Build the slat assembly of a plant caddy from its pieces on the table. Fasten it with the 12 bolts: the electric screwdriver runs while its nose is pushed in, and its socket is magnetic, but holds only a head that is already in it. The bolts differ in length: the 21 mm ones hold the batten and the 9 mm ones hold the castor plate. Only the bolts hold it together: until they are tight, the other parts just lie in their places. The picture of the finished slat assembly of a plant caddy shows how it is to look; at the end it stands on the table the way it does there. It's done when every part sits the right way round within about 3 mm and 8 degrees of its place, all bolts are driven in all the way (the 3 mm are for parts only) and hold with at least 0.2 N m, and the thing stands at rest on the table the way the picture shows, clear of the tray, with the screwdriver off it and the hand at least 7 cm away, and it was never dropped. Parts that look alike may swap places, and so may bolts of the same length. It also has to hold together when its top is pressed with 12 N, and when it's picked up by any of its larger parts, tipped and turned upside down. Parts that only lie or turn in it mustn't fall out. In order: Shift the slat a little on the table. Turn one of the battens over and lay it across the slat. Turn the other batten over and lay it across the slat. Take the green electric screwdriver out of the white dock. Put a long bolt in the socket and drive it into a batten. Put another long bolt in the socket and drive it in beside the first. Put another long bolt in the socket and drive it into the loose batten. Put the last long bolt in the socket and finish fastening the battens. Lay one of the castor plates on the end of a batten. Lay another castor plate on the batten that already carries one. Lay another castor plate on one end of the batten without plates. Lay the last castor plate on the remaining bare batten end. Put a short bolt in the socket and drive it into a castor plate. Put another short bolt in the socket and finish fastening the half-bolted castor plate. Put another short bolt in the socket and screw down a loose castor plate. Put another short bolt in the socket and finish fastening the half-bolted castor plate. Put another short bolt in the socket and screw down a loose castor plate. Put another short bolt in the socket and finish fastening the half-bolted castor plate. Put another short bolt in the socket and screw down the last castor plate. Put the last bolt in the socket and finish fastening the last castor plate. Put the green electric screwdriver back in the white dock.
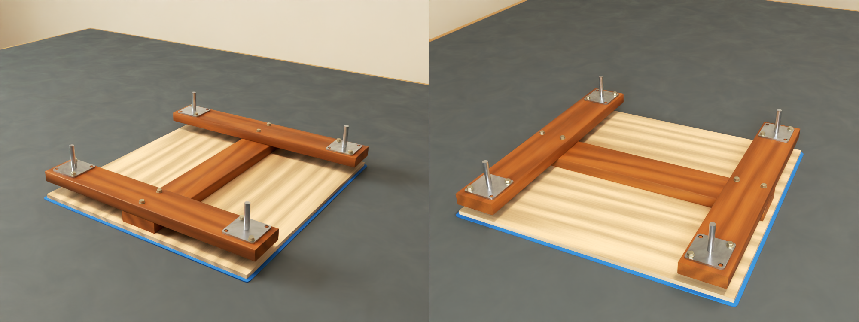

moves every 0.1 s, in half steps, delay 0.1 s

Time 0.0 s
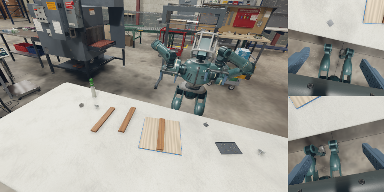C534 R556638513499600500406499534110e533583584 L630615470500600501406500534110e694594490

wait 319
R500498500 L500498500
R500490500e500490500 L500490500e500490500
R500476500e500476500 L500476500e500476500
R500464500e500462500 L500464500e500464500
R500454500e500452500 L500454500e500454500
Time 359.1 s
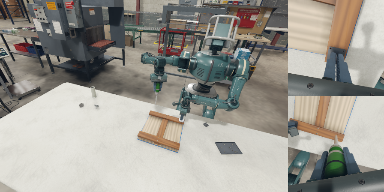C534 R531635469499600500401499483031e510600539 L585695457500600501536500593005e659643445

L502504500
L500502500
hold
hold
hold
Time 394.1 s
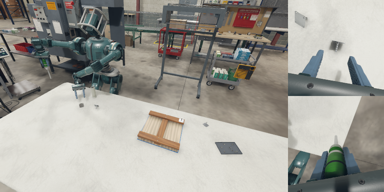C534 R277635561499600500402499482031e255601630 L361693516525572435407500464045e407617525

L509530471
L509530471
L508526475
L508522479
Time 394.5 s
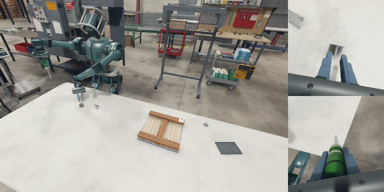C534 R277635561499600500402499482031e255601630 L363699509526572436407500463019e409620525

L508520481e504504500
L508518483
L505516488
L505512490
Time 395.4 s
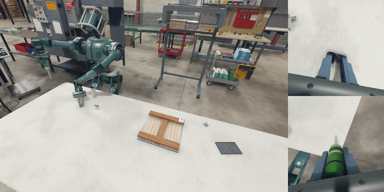C534 R277635561499600500402499482031e254600630 L365705504526572436407500463019e410622525

hold
hold
L500500500500500500481
hold
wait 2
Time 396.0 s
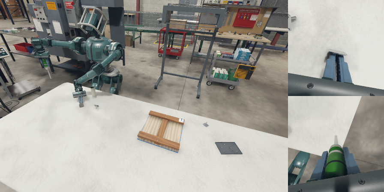C534 R277635561499600500402499482031e254600630 L365705504526572436407500463005e410622525

hold
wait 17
L500494500
L500476500
L500460502504498502500
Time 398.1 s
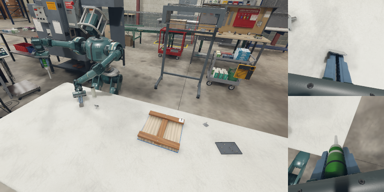C534 R277635561499600500402499482031e254600630 L365703504526572436407500463005e411621524

L495458512517498508500
L490468523533500511500e534468483
L487484531545500516500
L483494537553500519500
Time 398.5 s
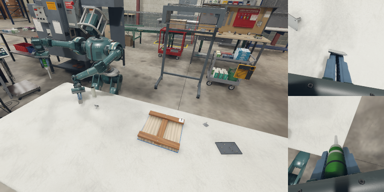C534 R277635561499600500402499482031e254600630 L363696509519587454407501463005e418615521

L482500541556500521500
L482502541554500521500
L480502540554502521500
L480500540554502521500e532524501
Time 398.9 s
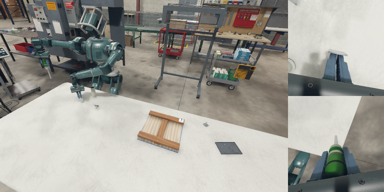C534 R277635561499600500402499482031e254600630 L359696518505600494407502464005e428619519

L482500541554500521500
L482498541554500521500
L482496541554500521500
L482494541554500521500
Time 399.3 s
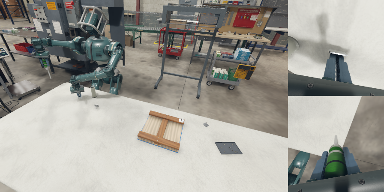C534 R277635561499600500402499482031e254600630 L354695527489593536406502465005e432627521

L483494539554500521500
L483498539554500523500
L483506539554500523500
L483516539554500521500
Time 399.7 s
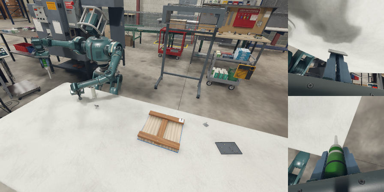C534 R277635561499600500402499482031e254600630 L351695536475567570406501466005e431639526

L485524535550500520500
L487526529543500518500
L492524517527500510500
L495518508514502505500
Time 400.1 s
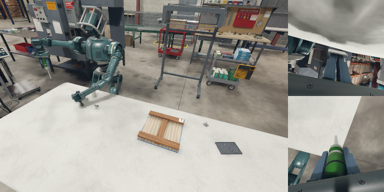C534 R277635561499600500402499482031e254600630 L348700542468537587406500466005e421649534

L498516504
L500514502
L502512500
L500508500
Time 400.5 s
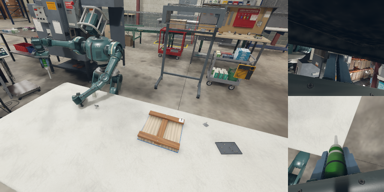C534 R277635561499600500402499482031e254600630 L348703542469535588406500467005e418650536

L500504500
hold
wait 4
L500500500500500500519
hold
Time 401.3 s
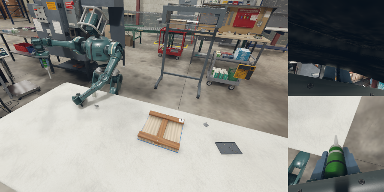C534 R277635561499600500402499482031e254600630 L348703542469536588406500467005e417650536

hold
hold
hold
hold
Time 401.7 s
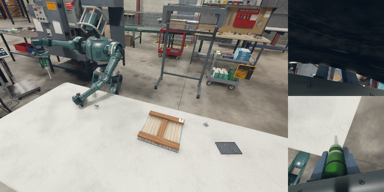C534 R277635561499600500402499482031e254600630 L348703542469536588406500467024e417650536

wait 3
L503492494
L505482484
L508476479
L508476481500500500533
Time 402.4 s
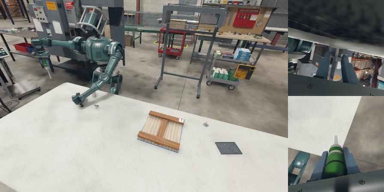C534 R277635561499600500402499482031e254600630 L349700539469536588406500467024e418649534

L503472488498500502500
L500464498494502503500e532486479
L502464502481508510500
L502470504466516519500
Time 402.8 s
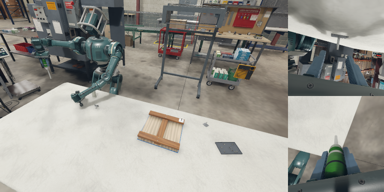C534 R277635561499600500402499482031e254600630 L349693538470541586405494470054e425646530

L501476506456522524500
L501480506454526526500
L501490506456528524500
L501498506456530522500e515474483
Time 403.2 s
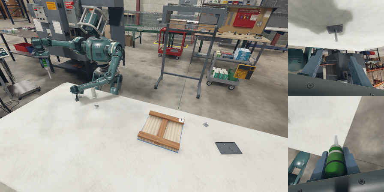C534 R277635561499600500402499482031e254600630 L349689540475564573405469495057e432641526

L501502506456532518500
L502502504458534517500
L502502504459536515500
L502502504459536513500
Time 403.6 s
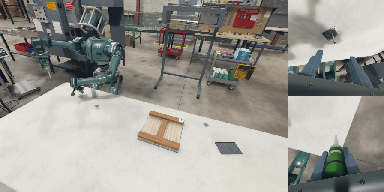C534 R277635561499600500402499482031e254600630 L350690541482582554414461531057e433635523

L502500504461538511500
L502500504461542507500
L502500504461542505500e481468492
L502500504462542503500
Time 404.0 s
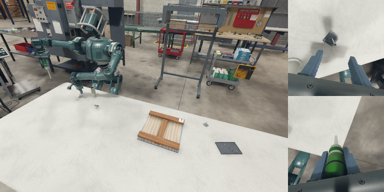C534 R277635561499600500402499482031e254600630 L350690542490594531431471567057e430629522

L502500502464544499500
L502498502466546495500
L502498502470540495500
L502498502474532496500
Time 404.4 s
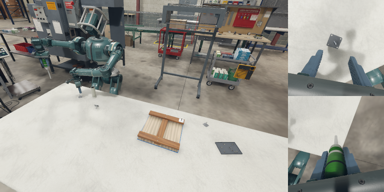C534 R277635561499600500402499482031e254600630 L351690542498600508458492590057e424624521

L502498502484520497500
L502500502494508497500
L500500500
hold
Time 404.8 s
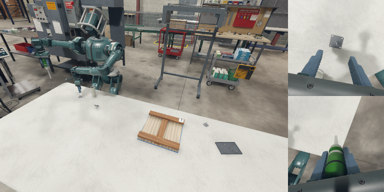C534 R277635561499600500402499482031e254600630 L351690542501600500467500594057e422622521

hold
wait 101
L500502500500500500462
L494516497498500498500
L488532495496502496500
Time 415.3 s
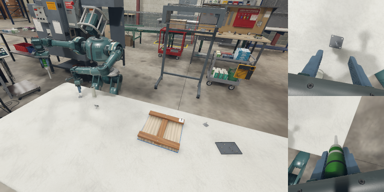C534 R277635561499600500402499482031e254600630 L351690542501600500466500594047e421623522

L486538495497502494500
L488538495
L492534497498500498500e483510509
L498530498
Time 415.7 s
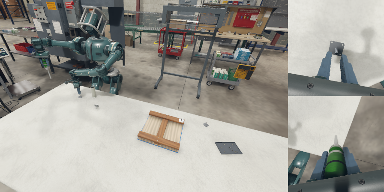C534 R277635561499600500402499482031e254600630 L348699541504600499467503594019e416626524

L500526498
L502524500
L500516502
hold
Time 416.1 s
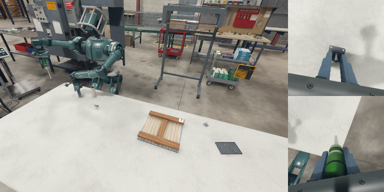C534 R277635561499600500402499482031e254600630 L348704541505600498467503594019e415629525

hold
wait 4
L500500500500500500482
hold
hold
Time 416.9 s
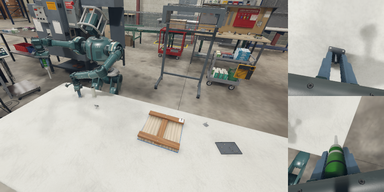C534 R277635561499600500402499482031e254600630 L348704541505600498467503594013e415629525

hold
hold
hold
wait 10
L500496500
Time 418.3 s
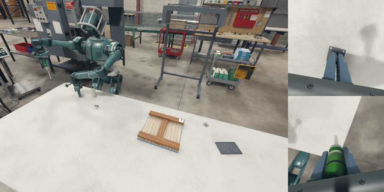C534 R277635561499600500402499482031e254600630 L348704541505600498467504594005e415629525

L500480500
L500458498
L504432498
L508414497502498500500
